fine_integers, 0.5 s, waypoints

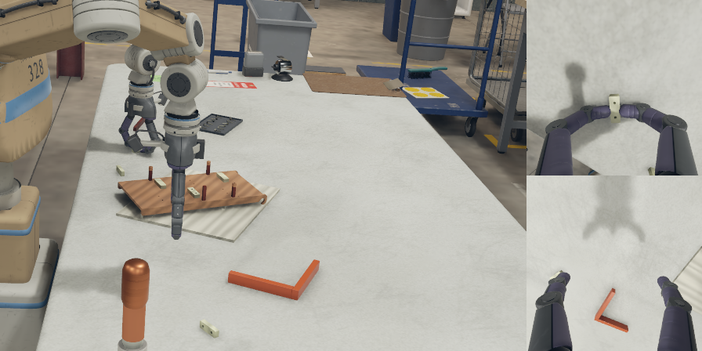R 370 -290 132, 0 0 -100, 0 100 0, 126, tips 0 -74 146, 0 74 147. L 293 368 -4, 0 0 -100, 74 -67 0, 10, tips 0 14 128, 0 -12 128. Base. Camera 319 -1655 739, 13 92 -36, 99 -11 9
37003,-28999,13211,32,-31387,34,12610,0,-7442,14610,0,7367,14672,29341,36807,-376,28693,12758,3,994,0,1449,12795,0,-1205,12772,0,0,0

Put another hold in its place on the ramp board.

37022,-28991,13200,13,-31395,58,12610,0,-7436,14613,0,7360,14675,29377,36794,-50,28696,12758,-8,0,0,937,12735,0,-585,12661,-1,26,2
